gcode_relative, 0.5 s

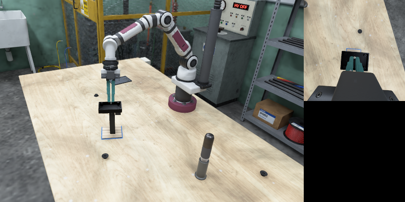R 485 59 198, 12 24 -96, 92 -39 2, 6. Camera 830 913 728, -48 -72 -50, -85 52 6

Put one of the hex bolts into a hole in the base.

G91 G1 X0.9 Y2.1 Z-11.9 A0.3 B-0.1 C0.0 S6.0
